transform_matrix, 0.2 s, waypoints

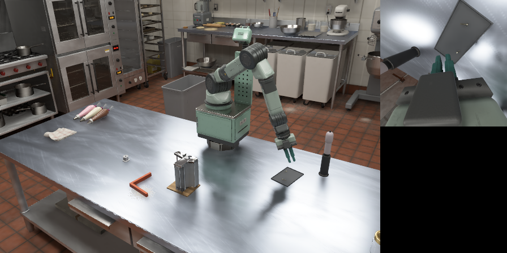R 97 454 82, -2 38 -93, 48 -81 -34, 11. Camera 1507 891 947, -72 -54 -43, -59 81 -4
matrix: 0.875 0.483 -0.024 0.097 0.455 -0.806 0.378 0.454 0.164 -0.342 -0.925 0.082; gripper: 0.011

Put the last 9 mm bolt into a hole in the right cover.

matrix: 0.786 0.617 -0.043 0.096 0.586 -0.719 0.374 0.454 0.199 -0.319 -0.927 0.083
